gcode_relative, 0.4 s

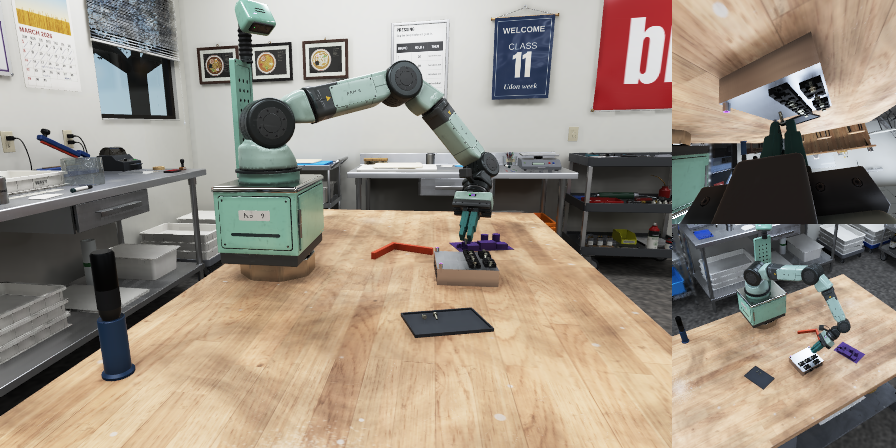R 481 68 95, -20 -71 -68, 96 -27 0, 8. Camera 391 -1065 372, -21 95 -22, 98 21 -2

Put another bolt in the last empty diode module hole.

G91 G1 X6.7 Y12.9 Z-8.2 A-7.9 B2.1 C6.2 S0.3
